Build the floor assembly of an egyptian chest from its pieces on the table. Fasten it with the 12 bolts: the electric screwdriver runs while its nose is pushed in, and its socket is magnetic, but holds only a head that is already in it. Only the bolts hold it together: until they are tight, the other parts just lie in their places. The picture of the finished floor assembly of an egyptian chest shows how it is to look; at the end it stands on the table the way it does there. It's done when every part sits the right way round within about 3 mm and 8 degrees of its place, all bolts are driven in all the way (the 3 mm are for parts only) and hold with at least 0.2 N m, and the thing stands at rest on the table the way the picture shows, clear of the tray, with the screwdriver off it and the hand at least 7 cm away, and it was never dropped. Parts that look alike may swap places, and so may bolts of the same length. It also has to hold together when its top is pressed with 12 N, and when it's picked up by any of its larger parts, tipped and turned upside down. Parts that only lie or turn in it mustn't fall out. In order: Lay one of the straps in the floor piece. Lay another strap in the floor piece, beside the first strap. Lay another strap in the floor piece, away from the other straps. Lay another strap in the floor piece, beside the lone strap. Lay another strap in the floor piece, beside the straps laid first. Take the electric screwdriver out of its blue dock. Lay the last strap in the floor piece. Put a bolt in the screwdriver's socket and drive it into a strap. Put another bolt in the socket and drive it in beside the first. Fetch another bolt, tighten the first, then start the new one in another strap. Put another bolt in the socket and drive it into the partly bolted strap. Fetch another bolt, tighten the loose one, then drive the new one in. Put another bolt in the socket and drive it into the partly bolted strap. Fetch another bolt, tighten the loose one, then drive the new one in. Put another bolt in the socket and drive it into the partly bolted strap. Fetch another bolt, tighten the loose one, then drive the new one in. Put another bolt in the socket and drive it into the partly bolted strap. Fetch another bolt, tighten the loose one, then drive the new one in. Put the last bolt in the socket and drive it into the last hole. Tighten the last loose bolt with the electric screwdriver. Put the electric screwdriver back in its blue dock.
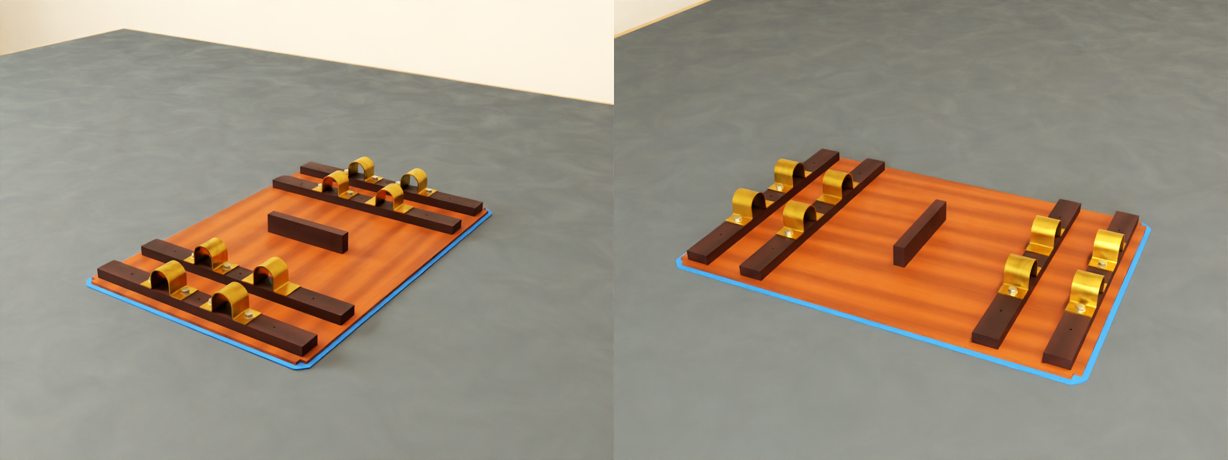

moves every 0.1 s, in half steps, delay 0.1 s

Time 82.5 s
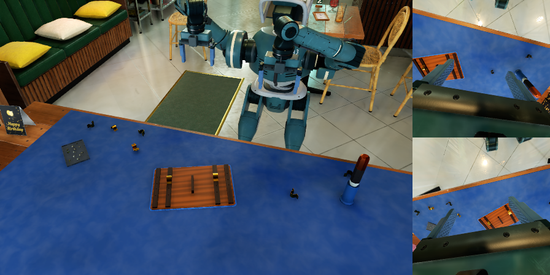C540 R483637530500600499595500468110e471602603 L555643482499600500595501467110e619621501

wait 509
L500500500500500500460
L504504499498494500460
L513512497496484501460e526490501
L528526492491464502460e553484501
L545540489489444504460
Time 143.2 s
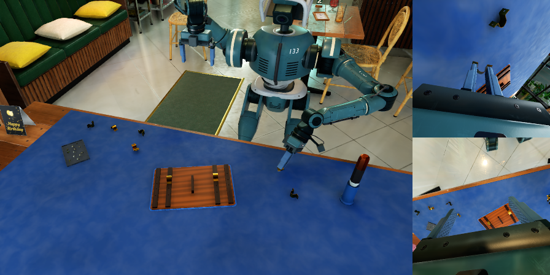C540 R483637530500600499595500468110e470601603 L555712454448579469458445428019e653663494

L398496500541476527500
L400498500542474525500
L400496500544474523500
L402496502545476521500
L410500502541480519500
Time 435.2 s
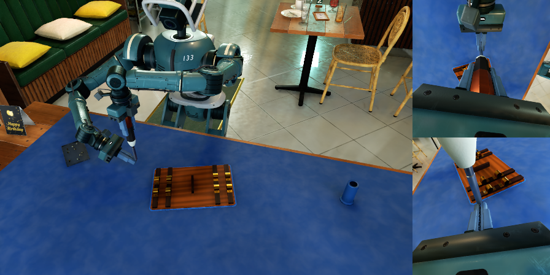C540 R419708463583550477476496403002e347674545 L422671463500600499547501588030e495627475

R500500500498500500509
hold
hold
hold
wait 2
R498500502 L502496498
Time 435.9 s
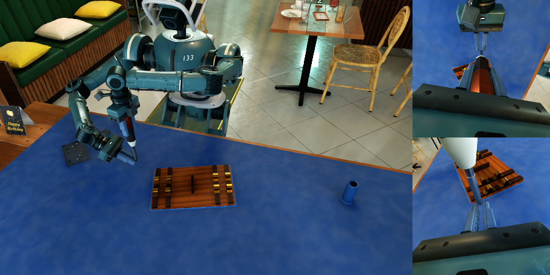C540 R419708463584550477476495403011e347675545 L422671463500600499547501588030e495628475

R491500504 L507494495
R478502508502500502500 L519496486500494500500
R463506513503500505500 L532500472500486500500
R445508519506502509500 L544508454502476500500
R430510531509504518500 L554516437502468500500
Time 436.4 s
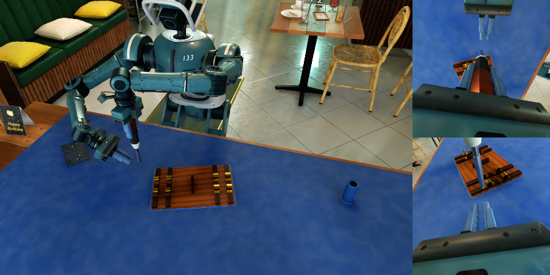C540 R413709466582553478476496403011e345674548 L427671458500600499541501591030e499628474

R419510538511504527500 L557522432500466500500
R411512547516504534500 L554524434498466500500
R408512551517504538500 L543528448500470500500
R404512550517506538500 L530530461500478500500
R402512549516506540500 L517530477500488500500
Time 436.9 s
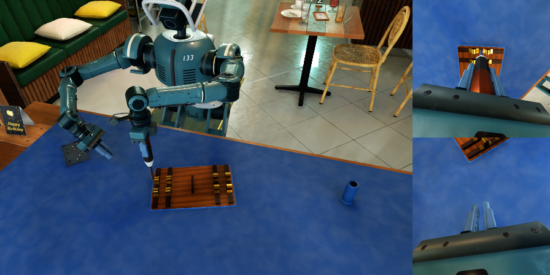C540 R389712477562576482472501404011e338665558 L441678442500600500512500599030e509632470

R404512552516506540500 L506528493
R404510552514506540500 L502520498
R404510552514506540500 L500512500
R402508549514508540500 L500506502
R404508548515508538500e494478527
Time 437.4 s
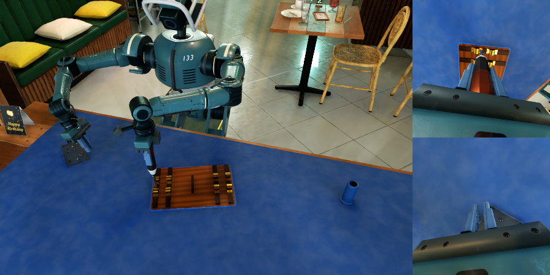C540 R362714491528595491465502406011e334657569 L442685440500600500509500600030e511635469

R418510542512506533500
R434514533508506528500
R457520522507504518500
R477522512502500509500
R491520506501500504500
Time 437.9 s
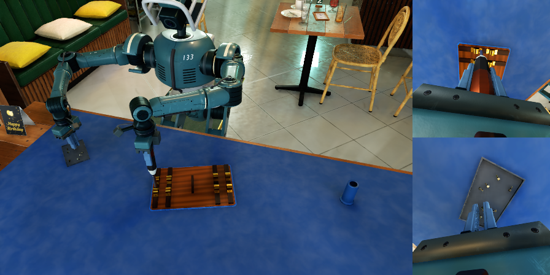C540 R344718500504600499460500408011e333654574 L442685440500600500509500600030e511635469

R498512502
R500506498
hold
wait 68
L500498498
L500500498
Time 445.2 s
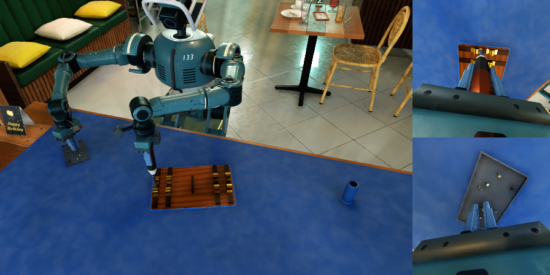C540 R344720500503600499460500408011e333655574 L442685440500600500509500600030e511635469

L500502498
L500502498
L500502500
L500502500
L500502500
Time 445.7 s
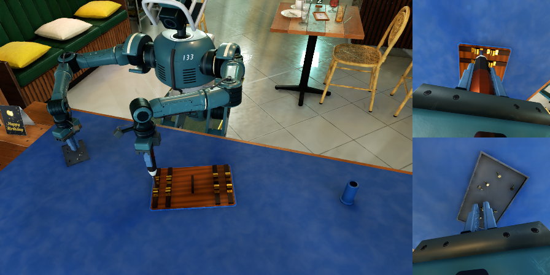C540 R344720500503600499460500408011e333655574 L442686439500600500509500600030e511636469

hold
L500502502
L500502502
L500502500
L500498500
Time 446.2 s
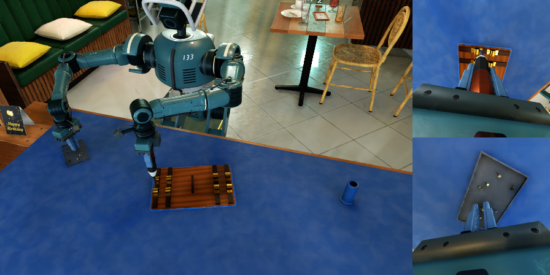C540 R344720500503600499460500408011e333655574 L442687439500600500509500600030e511636469

hold
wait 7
R500502500
R500506500
R500508500
R500508500
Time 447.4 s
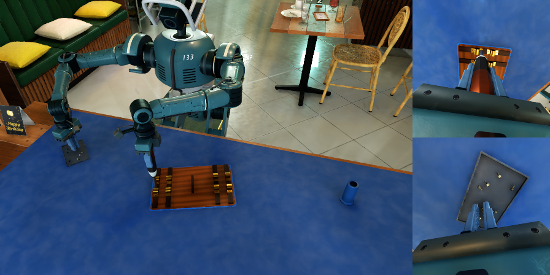C540 R344721500503600499460500409011e333655574 L442687439500600500509500600030e511636469

R500508500
R500506500
R500504500
hold
hold
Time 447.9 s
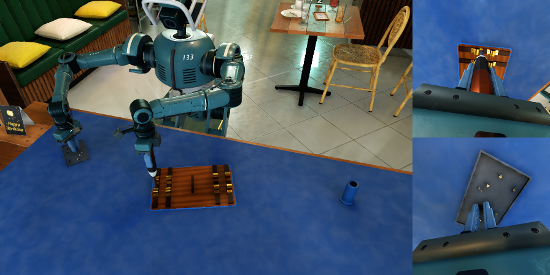C540 R344723500503600499460500409011e333656574 L442687439500600500509500600030e511636469

R502500502500500500496
hold
hold
hold
hold
R498500500500500500497
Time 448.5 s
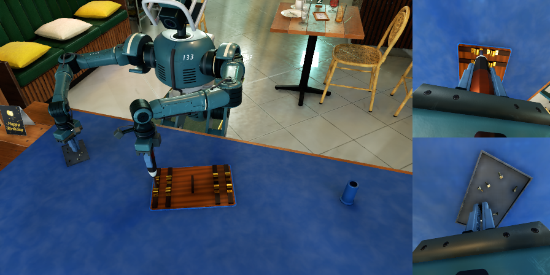C540 R344723500503600499460500408006e333656574 L442687439500600500509500600030e511636469

hold
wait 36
R502498500
R502494500 L500500500
R502488498 L500504500
R505484495 L500508500
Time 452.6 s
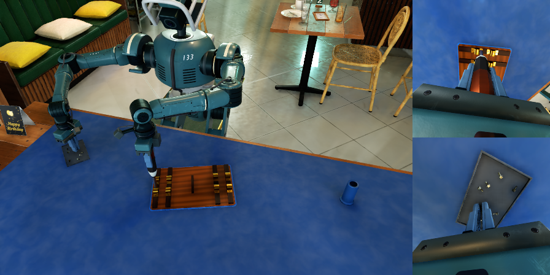C540 R344722500503600499460500408006e333656574 L442687439500600500509500600030e511636469

R508488491 L500510500
R508494489
R508504491
R505512495
R502516498
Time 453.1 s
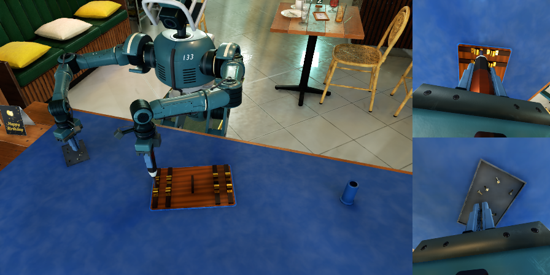C540 R346721498503600499460500408006e334656572 L442687440500600500509500600030e511637469

R500512500500500500507
hold
R500502500 L500508500
L500506500
L500502500
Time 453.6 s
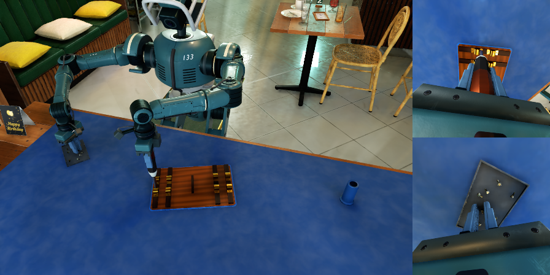C540 R346722498503600499460500408013e334656572 L442687440500600500509500600030e511637469

hold
hold
R498498500
R498494500
R496490499502498502500
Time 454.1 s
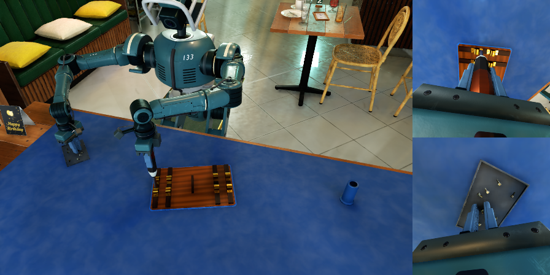C540 R346722498503600499460500408013e334656572 L442687440500600500509500600030e511636469

R493488503501494504500
R487492505502490509500
R478496506504486511500
R480500506504484511500
R487500505504488509500
